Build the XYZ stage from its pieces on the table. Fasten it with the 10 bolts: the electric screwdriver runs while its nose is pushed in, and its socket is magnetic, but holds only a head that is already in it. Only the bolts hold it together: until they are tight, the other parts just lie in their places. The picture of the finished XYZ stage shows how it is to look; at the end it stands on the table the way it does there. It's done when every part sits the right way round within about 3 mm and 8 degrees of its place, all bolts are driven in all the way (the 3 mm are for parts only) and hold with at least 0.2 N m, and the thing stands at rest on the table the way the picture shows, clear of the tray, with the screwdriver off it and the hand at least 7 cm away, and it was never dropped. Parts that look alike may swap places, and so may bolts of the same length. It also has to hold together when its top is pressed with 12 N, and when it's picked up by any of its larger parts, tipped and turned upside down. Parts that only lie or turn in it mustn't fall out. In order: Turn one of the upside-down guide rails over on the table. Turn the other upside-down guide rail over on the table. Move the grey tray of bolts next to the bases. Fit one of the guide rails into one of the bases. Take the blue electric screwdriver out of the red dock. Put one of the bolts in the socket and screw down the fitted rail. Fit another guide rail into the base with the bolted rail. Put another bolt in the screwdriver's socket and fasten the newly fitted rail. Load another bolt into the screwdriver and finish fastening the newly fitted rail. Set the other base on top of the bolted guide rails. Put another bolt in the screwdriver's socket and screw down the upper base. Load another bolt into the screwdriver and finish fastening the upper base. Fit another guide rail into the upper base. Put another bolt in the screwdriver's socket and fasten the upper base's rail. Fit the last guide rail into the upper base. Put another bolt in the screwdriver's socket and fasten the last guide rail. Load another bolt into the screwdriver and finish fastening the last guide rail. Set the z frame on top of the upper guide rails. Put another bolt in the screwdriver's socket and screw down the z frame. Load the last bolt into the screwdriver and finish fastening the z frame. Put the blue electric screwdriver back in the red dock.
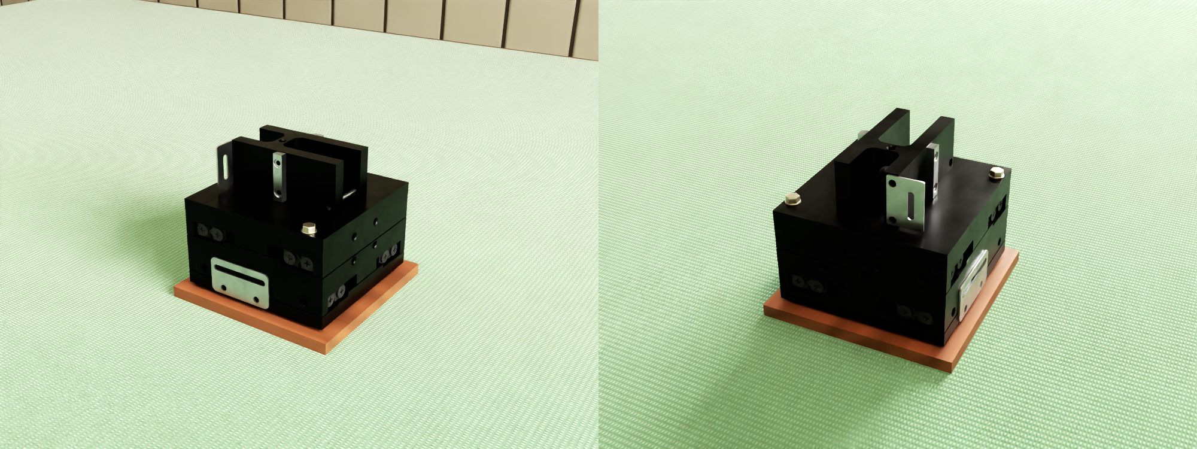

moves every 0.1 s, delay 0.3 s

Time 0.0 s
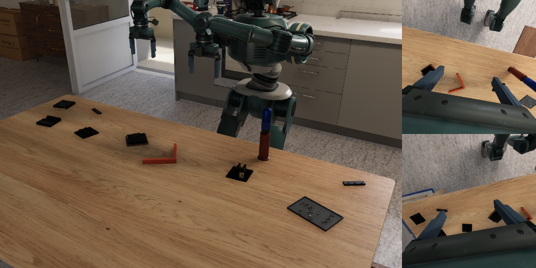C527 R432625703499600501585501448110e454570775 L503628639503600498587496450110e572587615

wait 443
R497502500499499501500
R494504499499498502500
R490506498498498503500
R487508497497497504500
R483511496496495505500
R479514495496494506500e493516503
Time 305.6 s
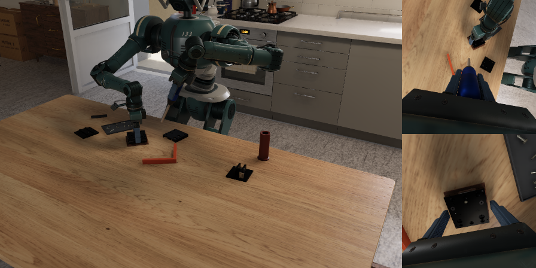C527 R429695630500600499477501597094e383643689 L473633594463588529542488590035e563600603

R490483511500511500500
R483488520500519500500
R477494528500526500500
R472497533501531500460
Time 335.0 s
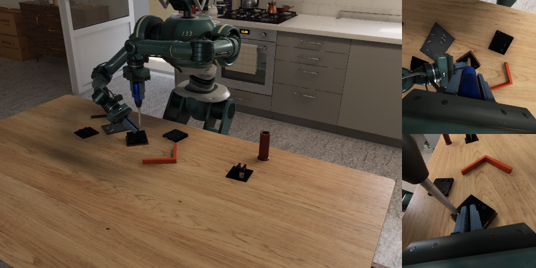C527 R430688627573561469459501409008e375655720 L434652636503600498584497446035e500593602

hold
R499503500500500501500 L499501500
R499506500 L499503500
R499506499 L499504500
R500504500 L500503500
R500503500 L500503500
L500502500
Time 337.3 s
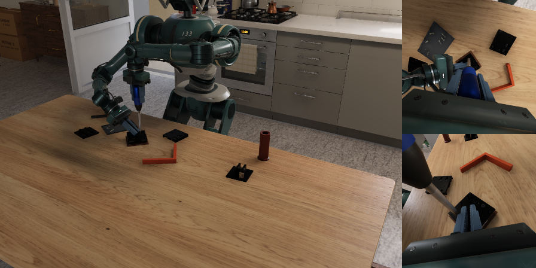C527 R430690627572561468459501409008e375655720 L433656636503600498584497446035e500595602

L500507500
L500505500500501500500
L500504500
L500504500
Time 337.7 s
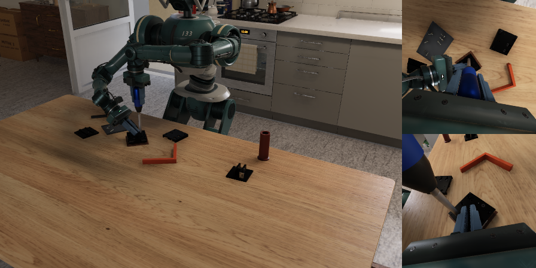C527 R430690627572562468459501409008e375655720 L433658636503600498583496444035e499596602

L500505500
L500505500500501500500
L500505500
hold
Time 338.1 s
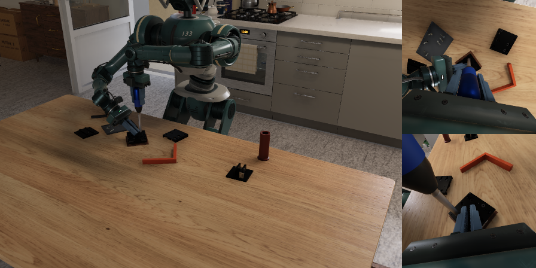C527 R430690627572561468459501409008e375655720 L433658636503600498583496444035e499596602

L500505500501501500500
hold
L500505500
hold
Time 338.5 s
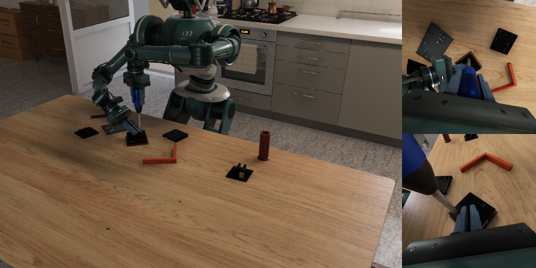C527 R430690627572561468459501409008e375655720 L433658636503600497582496443035e499596602

L500505500500501500500
hold
hold
L500505499501501501500
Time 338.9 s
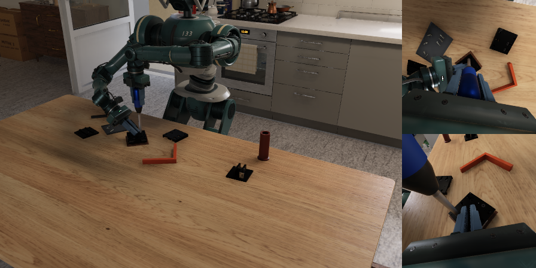C527 R430690627572561468459501409008e375655720 L433658636503600497582496442035e499596602

hold
L500505500
L500505500500501500500
hold
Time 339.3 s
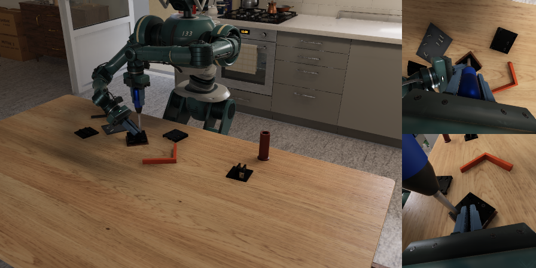C527 R430690627572562468459501409008e375655720 L433659636503600498581496441035e499596602

L500505500
hold
L500505500500501500500
hold
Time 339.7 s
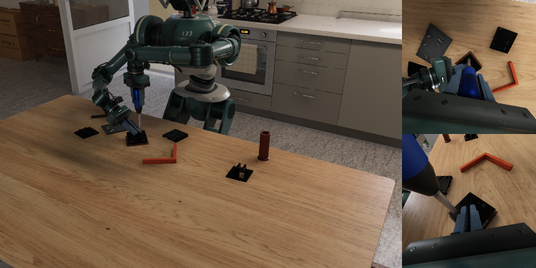C527 R430690627572561468459501409008e375655720 L433659636503600497580496440035e499596602

hold
L500506499501501501500
hold
L500505500
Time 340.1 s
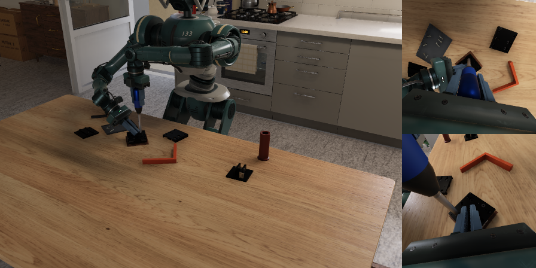C527 R430690627572561468459501409008e375655720 L433659636503600497580496440035e499596602

L500505500500501500500
hold
hold
L500505500
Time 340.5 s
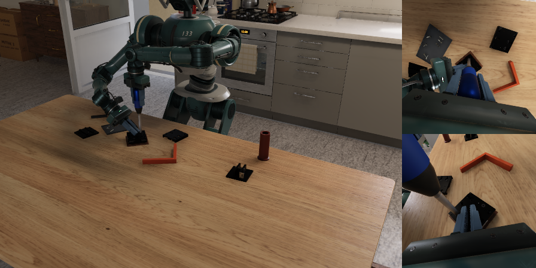C527 R430690627572562468459501409008e375655720 L433659636503600498579496439035e499597602

L500505500500501500500
hold
hold
hold
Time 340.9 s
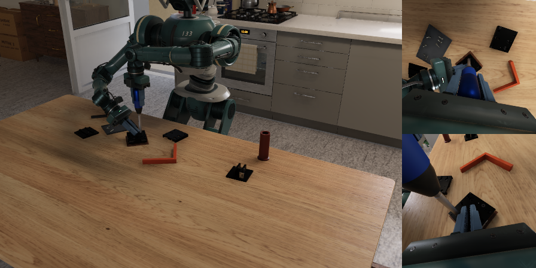C527 R430690627572562468459501409008e375655720 L433659636503600497578496438035e499597602

L500505500500501500500
hold
L500505500501501501500
L500505499501501501500
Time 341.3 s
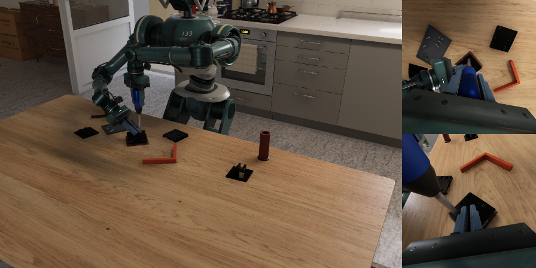C527 R430690627572562468459501409008e375655720 L433659636503600497578496437035e499597602

L500505500
L500505500500501500500
hold
hold
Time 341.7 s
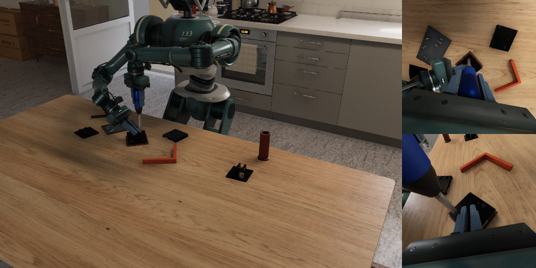C527 R430690627572562468459501409008e375655720 L433660636503600497577496436035e499597602

L500499500500500500500
hold
R500500500
hold
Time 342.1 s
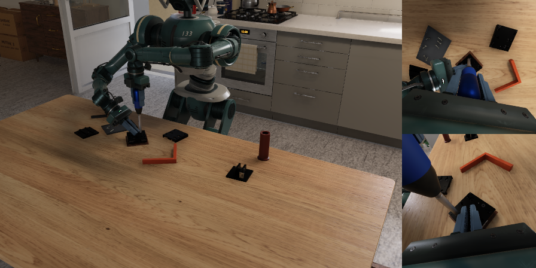C527 R430690627572562468459501409008e375655720 L433659636503600497577496436035e499597602

hold
hold
hold
hold
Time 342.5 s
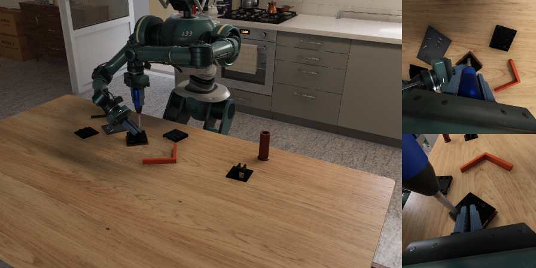C527 R430690627572562468459501409008e375655720 L433659636503600497577496436035e499597602

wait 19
R500501500 L500503499
hold
R500502500 L500502499500499500500
L500500499500496500500
R500503500 L500496499500494500500
L501491499500492501500
L505482496500493501500
R500502500 L512476491500496500500
R500498501 L517476487
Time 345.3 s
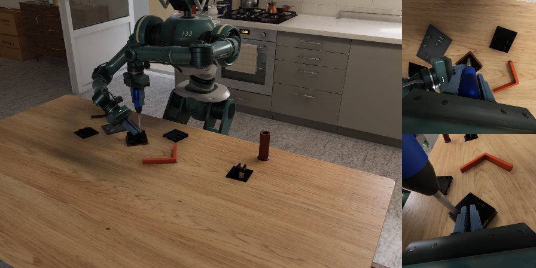C527 R430690627572561468459501409008e375655720 L433658636503600498581496441035e500596602

R500491501500500501500 L520479486
R498485503497496504500 L518485489
R496485506493491509500 L511491493
R493491511489484516500
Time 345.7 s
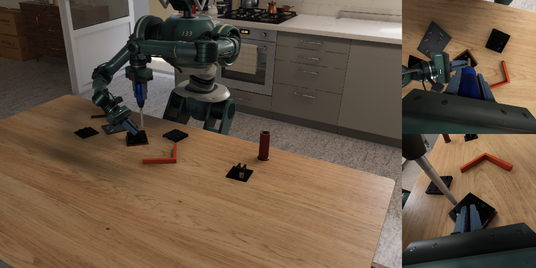C527 R430689627572562469459501409008e375655720 L439649632503600498584497445035e508592599

R491499515485477521500
R489504517483472525500 L500499500
R488507518483470525500
R488507518485468524500 L500498500501496501500
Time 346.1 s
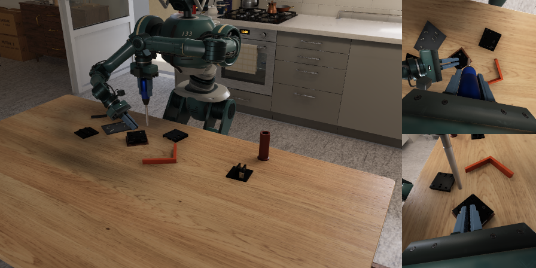C527 R428684630566570472476484404008e371650720 L443646629503600498584497445035e511591599

R487506518487467524500 L498497499502491502500
R488505518489465523500 L496495498503482504500
R488505519491464522500 L494492498506471506500
R488506519493463521500 L494489498509463506500e514498498
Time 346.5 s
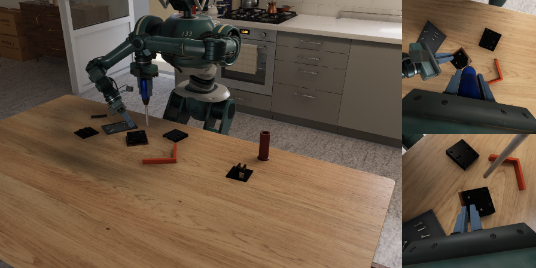C527 R424686638549585479529462412008e367645721 L443646629502600499586498448035e512591599

R488506519495463520500 L493488497511460506500
R487505519497462519500 L493488496512458506500
R487504518500461518500 L493488497514458505500
R488505517502463517500 L493488497515459503500
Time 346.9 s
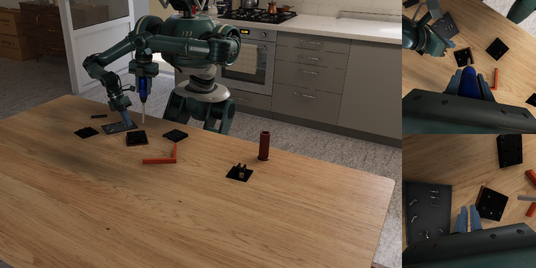C527 R419689647528595488579470447008e365640720 L440643629493599508599508490035e517591598

R489507516502467514500 L492488496517459502500e513498499
R492509513502475510500 L492488497518460501500
R496509508502485506500 L493488497519462501500
R499507503501494503500 L494490497516469500500
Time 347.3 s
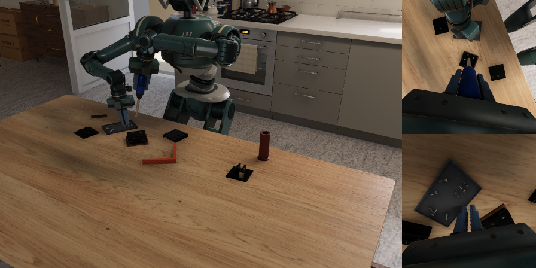C527 R414691654509600497599491492008e364637718 L437638628480596518589510544035e522591597

L496492498512477500500
L497495499507486500500
R500500500
L500499500501499500500
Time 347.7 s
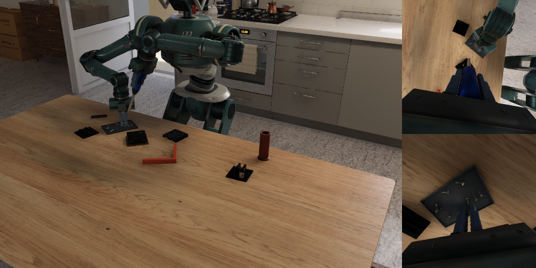C527 R412695658499600500598501518008e364636717 L433633626465589528550492586035e527592597

hold
hold
hold
hold
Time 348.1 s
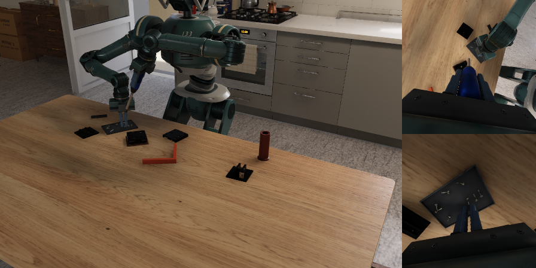C527 R412695658499600500599501517008e364636717 L433632626463588529542488590035e528592596

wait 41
R500501502
R499502504500501500500
R499502505
R499502505500502500500
R499504504
R499505502
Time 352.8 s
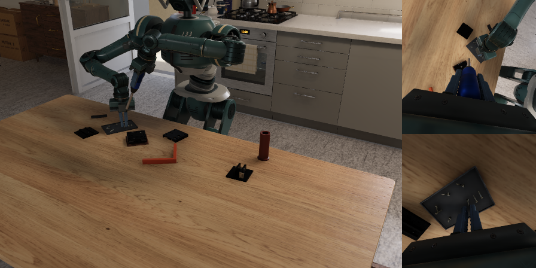C527 R412696659499600500599501516008e364636718 L433633626463588529542488590035e528592596

R500505500
R500504500
R500503500
R500502500
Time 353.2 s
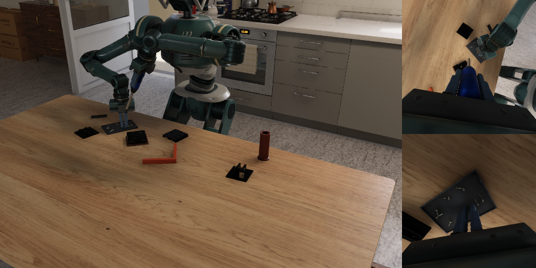C527 R411697660499600500599501515008e364637719 L433633626463588529542488590035e528592596

R500502500
R500503500
R500500500
hold
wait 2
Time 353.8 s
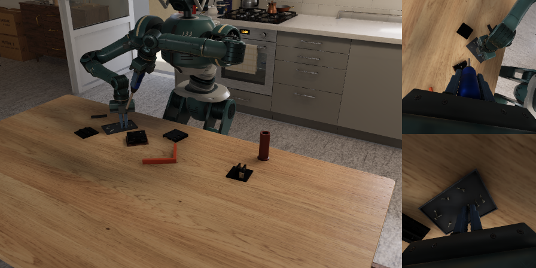C527 R411698660499600500599501515008e364637719 L433632626463588529542488590035e528592596

hold
hold
R500500500500500500492
hold
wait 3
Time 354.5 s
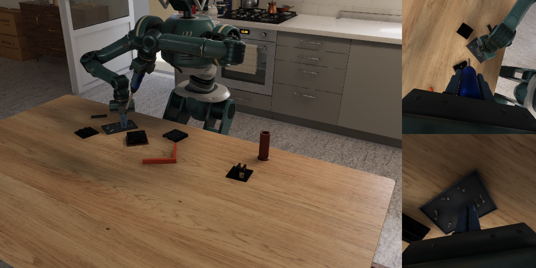C527 R411698660499600500599501515003e364637719 L433633626463588529542488590035e528592596

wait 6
R500499500
R500494500
R500489499500503499500
R500486497499509496500
R500486494498517492500
